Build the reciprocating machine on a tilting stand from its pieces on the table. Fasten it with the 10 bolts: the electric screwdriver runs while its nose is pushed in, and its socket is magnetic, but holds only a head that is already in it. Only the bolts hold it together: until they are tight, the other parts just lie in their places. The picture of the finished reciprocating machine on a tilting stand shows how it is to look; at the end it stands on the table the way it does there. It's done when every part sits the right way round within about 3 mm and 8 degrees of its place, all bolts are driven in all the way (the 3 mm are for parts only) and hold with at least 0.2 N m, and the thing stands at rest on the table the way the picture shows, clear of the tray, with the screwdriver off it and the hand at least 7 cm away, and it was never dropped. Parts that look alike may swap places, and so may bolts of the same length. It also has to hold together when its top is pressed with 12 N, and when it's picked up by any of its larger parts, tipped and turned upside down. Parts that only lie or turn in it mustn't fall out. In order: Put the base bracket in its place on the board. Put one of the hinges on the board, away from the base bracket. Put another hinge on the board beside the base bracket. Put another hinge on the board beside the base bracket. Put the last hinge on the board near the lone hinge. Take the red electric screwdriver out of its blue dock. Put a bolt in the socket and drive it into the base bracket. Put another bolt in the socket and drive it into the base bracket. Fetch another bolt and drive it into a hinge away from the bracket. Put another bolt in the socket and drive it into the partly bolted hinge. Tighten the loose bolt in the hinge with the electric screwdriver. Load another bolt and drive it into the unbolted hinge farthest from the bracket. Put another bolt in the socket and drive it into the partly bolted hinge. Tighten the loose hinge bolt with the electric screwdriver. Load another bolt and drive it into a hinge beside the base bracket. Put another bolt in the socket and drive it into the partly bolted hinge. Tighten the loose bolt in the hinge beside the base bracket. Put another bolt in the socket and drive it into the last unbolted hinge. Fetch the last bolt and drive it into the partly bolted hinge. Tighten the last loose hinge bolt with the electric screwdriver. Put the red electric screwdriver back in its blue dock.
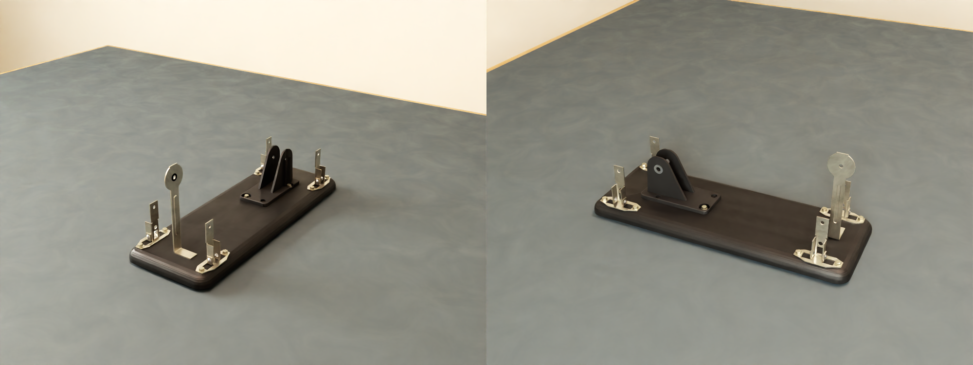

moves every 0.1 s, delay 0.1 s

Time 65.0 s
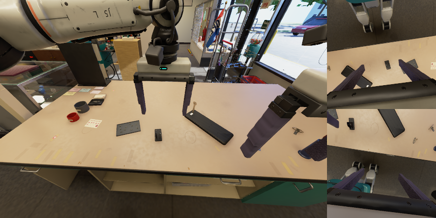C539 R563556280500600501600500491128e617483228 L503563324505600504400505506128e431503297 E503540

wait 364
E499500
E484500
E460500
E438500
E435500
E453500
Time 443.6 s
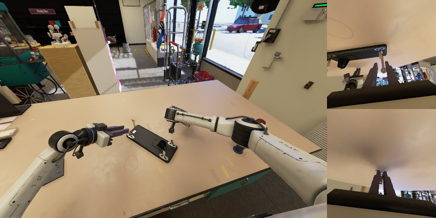C539 R548634386552568552430498572012e572572308 L452614350549555568418502558027e399595233 E486540

hold
hold
hold
R500500500
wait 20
R500501500
R500505500499500499500
R500508500498500499500
R499507500498499500500
R499505500499499500500
R500504500
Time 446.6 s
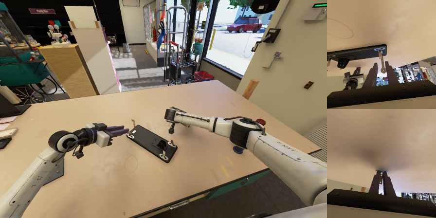C539 R548637386552568551430500572012e571572308 L452614350549555568418502558027e399595233 E486540

R500504500
hold
hold
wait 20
R500503500499500500516
hold
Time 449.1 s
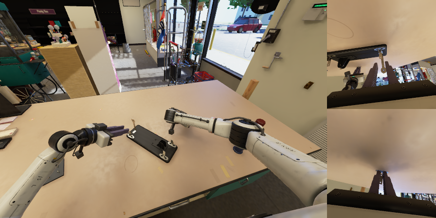C539 R548638386552568551430500571012e570573308 L452614350549555568418502558027e399595234 E486540

hold
hold
hold
hold
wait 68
R499494497
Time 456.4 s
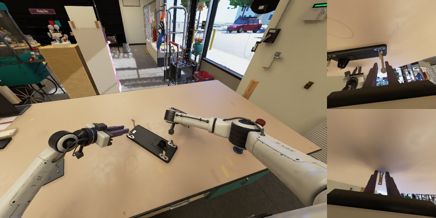C539 R548638386552568551430500571028e570573308 L452614350549555568418502558027e399595233 E486540

R496482494500500501497
R494477494502506506500
R495482494504515514500
R498490495506521520500
R501496497507525523500
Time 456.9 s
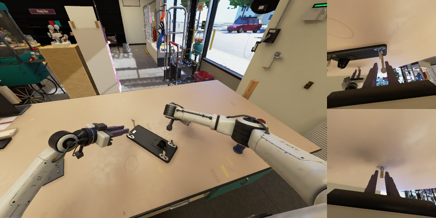C539 R546631383550572548439491578025e573571309 L452614350549555568418502558027e399595233 E486540

R502499498507526524500
R502500498507527524500
R502500498507528523500e510503496
R501500499506528522500
R501500499505529522500
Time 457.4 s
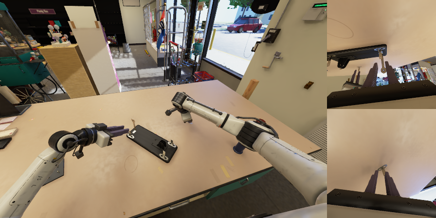C539 R546630381536585538489464593025e578573307 L452614350549555568418502558027e399595233 E486540

R501500499504530522500
R501499499504530521500
R502499499503531520500
R501499499502532519500
R501499499501532519500
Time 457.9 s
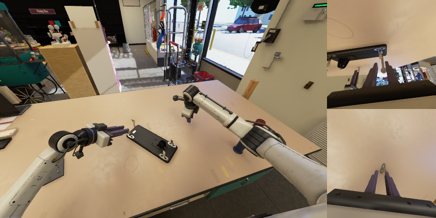C539 R546630380517594530555465576025e582577303 L452614350549555568418502558027e399595233 E486540

R501499499501532519500
R501498500500532519500
R501497500499532518500
R501497499498533518500
R501497499498533518500
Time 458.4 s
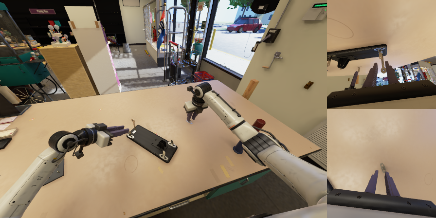C539 R546629380497597526598498519025e583582299 L452614350549555568418502558027e399595233 E486540

R502498500497533518500
R502498500496533518500
R502497501495533518500
R502496501495533518500e500509492
R502497501494533518500
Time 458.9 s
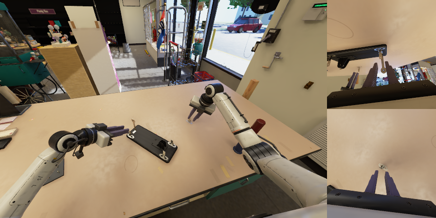C539 R547627380480594527584531456025e583587295 L452614350549555568418502558027e399595233 E486540

R502497501494532518500
R502497501493532519500
R502497501492532519500
R502497501492531519500
R503497501491531519500
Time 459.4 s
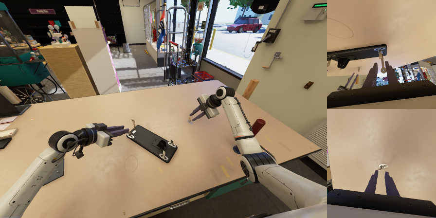C539 R548625381465588533527543414025e580593290 L452614350549555568418502558027e399595233 E486540

R503497501490531520500
R502496502490531521500
R502496502490530521500
R502496502490528520500
R503497502491527519500
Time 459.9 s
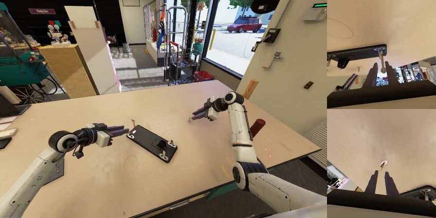C539 R549623382454578542459523412025e573599285 L452614350549555568418502558027e399595233 E486540

R501504503493521515500
R497513504495514510500
R496516505497507505500
R497514504
R498508503500500500500
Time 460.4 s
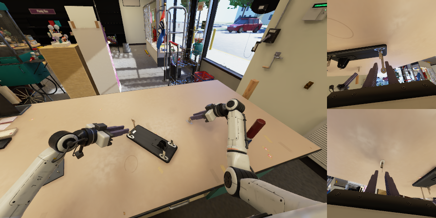C539 R549626384451572549428498430025e566602281 L452614350549555568418502558027e399595233 E486540

R499504501
hold
hold
hold
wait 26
R498503501
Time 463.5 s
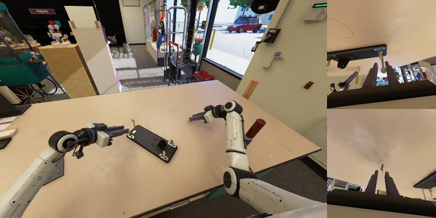C539 R549629385451572549428498430025e565603281 L452614350549555568418502558027e399595233 E486540

R495511504
R493516506500500501500
R495515505
R497512504
R497510503
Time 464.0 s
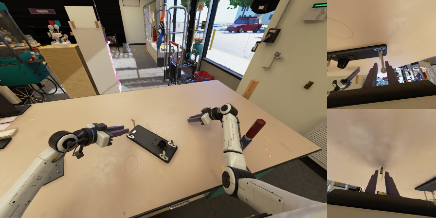C539 R546635387450571549428497430025e564602281 L452614350549555568418502558027e399595233 E486540

R498507502
hold
R500501500
R500500500499501500475
hold
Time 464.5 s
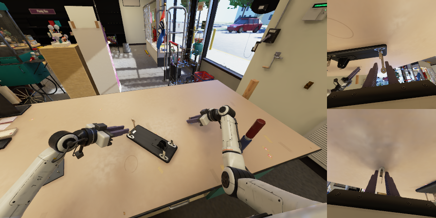C539 R545638388450572549428497430025e564602282 L452614350549555568418502558027e399595233 E486540

R500500500500500500500
R500500500
hold
hold
hold
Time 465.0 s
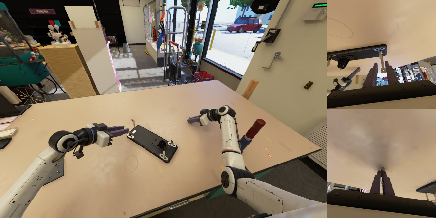C539 R545638388450572549428497431008e563602282 L452614350549555568418502558027e399595233 E486540

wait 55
R500499500
R499491500
R499481501
R499473501
R500467501
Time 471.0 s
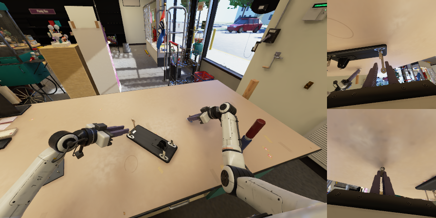C539 R545632388450572549428497431008e563602282 L452614350549555568418502558027e399595233 E486540

R500466500e504494509
R499468499
R499473499
R500477500
R500483501
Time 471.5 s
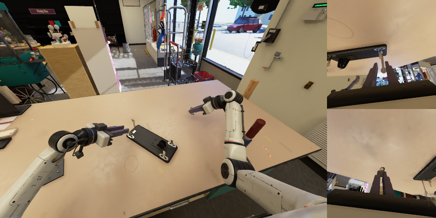C539 R545614388450572549428497431008e564598287 L452614350549555568418502558027e399595233 E486540

R500489501
R500494500
hold
hold
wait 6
R496501500
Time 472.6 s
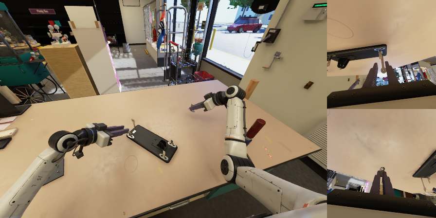C539 R545610388450572549428497431008e564597289 L452614350549555568418502558027e399595233 E486540

R486504502500499500500e497501499
R469508503499498500500e494501499
R452513503499497500500e488501499
R437516502499497500500e483501498
R425519498499496500500e480501497
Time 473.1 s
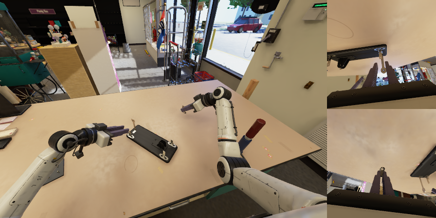C539 R528615389449573546430496428008e561597289 L452614350549555568418502558027e399595233 E486540

R417520492500495500500e478501496
R414519486500494500500e477502495
R415518480501494500500e478501495
R421515477502495501500e480500494
R432513475502495502500e483500494
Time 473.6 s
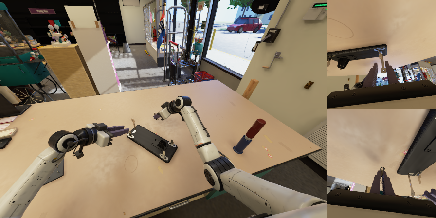C539 R482626382445573540438497422008e549597287 L452614350549555568418502558027e399595233 E486540

R446511477501495501500e486500495
R461507482501496501500
R478502490e495500498
R492501496
hold
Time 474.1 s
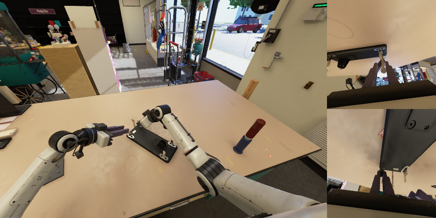C539 R460630373442572538443498418008e542597285 L452614350549555568418502558027e399595233 E486540

hold
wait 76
R501501499
R504504497501499500500
R505506496
R503505497500499500500
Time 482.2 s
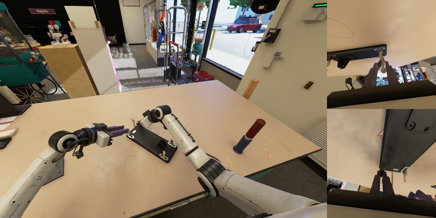C539 R460630372441571538443498418008e543598284 L452614350549555568418502558027e399595233 E486540

R501503499
R501502500
R500502500
R499502500
R499502500
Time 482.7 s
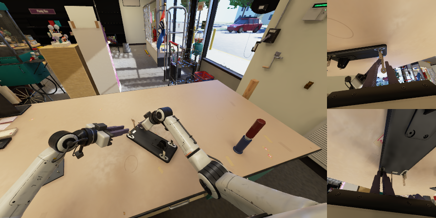C539 R461632372441571538444498417008e544599284 L452614350549555568418502558027e399595233 E486540

R500502500
R500502500
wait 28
R500501500500500500516
hold
hold
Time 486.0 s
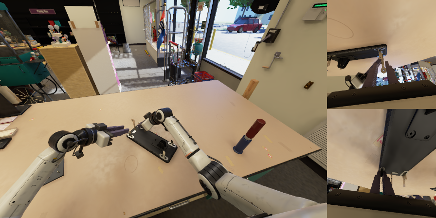C539 R461633372441571538444498417008e543599283 L452614350549555568418502558027e399595234 E486540

hold
hold
hold
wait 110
R501499500 L499500499500501501481
R504489498 L489501494500506508500
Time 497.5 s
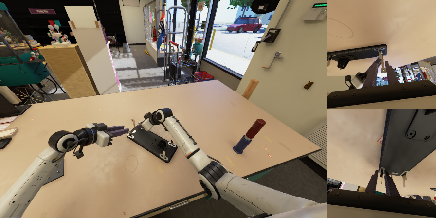C539 R461633372441571538444498417024e543599283 L452614350549555567418502558027e399595233 E486540

R509477495500500500532 L477503487501513516500
R516470491502498498500 L468505482502519522500
R523467489504495495500 L462507479501523525500
R529468488506492492500e523500507 L459507477501526526500
R535469488509489489500 L459506476501527526500
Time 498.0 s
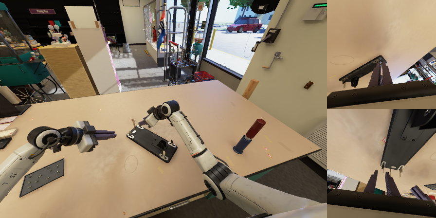C539 R470618368443572539448505415039e548600283 L436618340545571554446474580007e389586232 E486540

R538469486510487488500 L459506477500528525500
R538470485510486488500 L459506478499529523500
R540472486510486487500 L459506478498530521500
R542474487510486487500 L459505477498530520500
R543474487510486487500e535488509 L459505476497531519500
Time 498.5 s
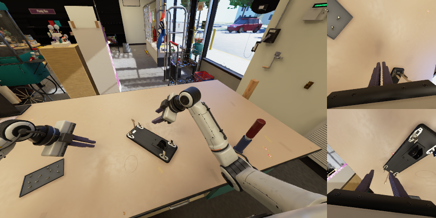C539 R491602360450577541474532409056e564598288 L413622326532589531511464593007e379573230 E486540

R545475486510485486500 L460505476496533518500
R546477485510485486500 L459505475495533516500
R546480484509484486500e549477505 L458505474494533515500
R547482484509483485500e562465503 L458504474494534513500
R548482484509484485500e563461497 L460505476493535511500
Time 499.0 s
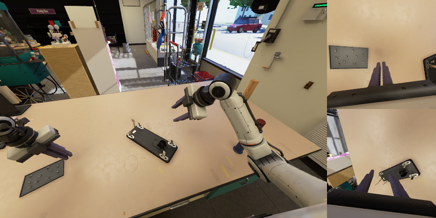C539 R516589351459580544511552415056e586590291 L388625311514599508572484567007e375565229 E486540

R548484484508483485500e557462489 L461505477492533510500
R549485484508483484500 L464505479492531509500
R550486484508483484500 L473510484494523507500
R550488483507482484500 L483517490496514504500
R550489483507482484500 L492518495498506502500
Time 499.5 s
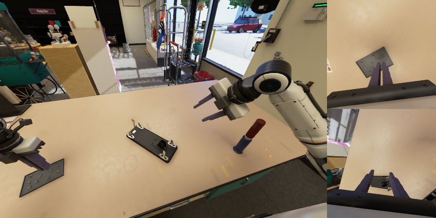C539 R541582343468583546548556432056e616571283 L369628300499600492597503523007e374561230 E486540

R548491484506482484500 L497514499
R548493485506482483500e516497469 L500508500
R550496486506482483500e507512471
R551500485505482483500e506512469
R551502483504482482500e506509466
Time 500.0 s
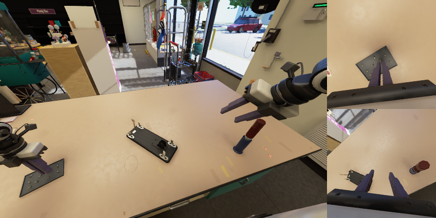C539 R568577334477585548582543463056e629567265 L367634299497599490598505518007e374563230 E486540

R551505482504482482500e505508463
R551508481504482482500e504508460
R549509482503483483500e503504460
R545508485503484484500e502499460
R534512493502488487500e501497467
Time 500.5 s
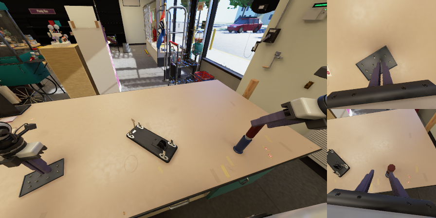C539 R596580324488586549599515498056e631572244 L367634299497599490598505518007e374563230 E486540

R522517501501493492500
R511516505501497496500
R503512506
R500507504
hold
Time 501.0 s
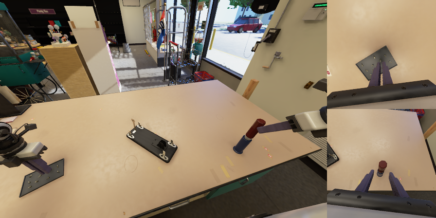C539 R607587324493586551599502512056e630573233 L367634299497599490598505518007e374563230 E486540

hold
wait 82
R500502501 L499501500
R499512507 L499504499500499500500
R498522513499500500500e501497499 L499508498500498500500
R499526515 L499509498500498500500
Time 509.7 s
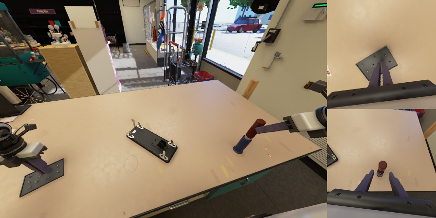C539 R606590326493586551599502511056e630573233 L366635299497599490598505518007e374563230 E486540

R499525515 L499508499500498500500
R498522513 L499505499
R498519511 L500503500
R498517509 L500503500
R498516508 L500503500
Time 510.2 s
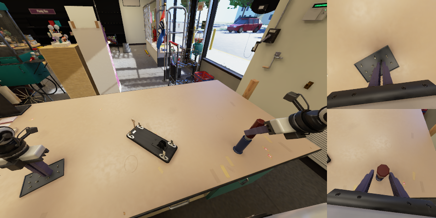C539 R605604333493587550599502511056e630573234 L366639298497599490598505521007e375564229 E486540

R499514508 L499502500
R500510506 L499502500
R500505503
hold
hold
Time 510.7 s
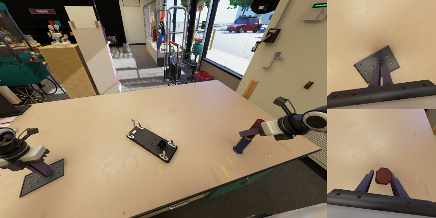C539 R605610337493586550599502511056e630573235 L366640298497599490598505521007e375564229 E486540

R500500499500500500460
R500500499500500500460
R500500500500500500460 L500500500
hold
R500500500500500500460
R500500500500500500467
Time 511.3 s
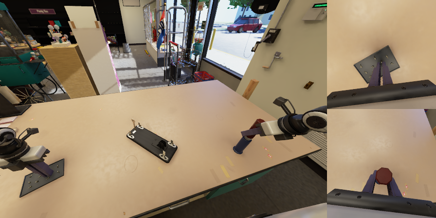C539 R605610337493586550599502512031e630573235 L366640298497599490598505521007e375564229 E486540

hold
hold
L500500500500500500503
L500500500500500500503
L500500500500500500493
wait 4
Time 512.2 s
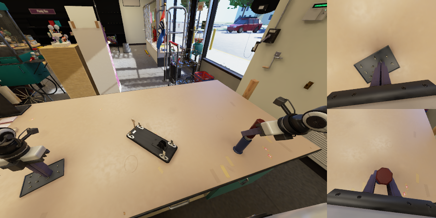C539 R605610337493586550599502512030e630573235 L366640298497599490598505521001e375564229 E486540

hold
hold
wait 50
R501499500
R501490501 L502491500
R501476502 L504479501501501499500
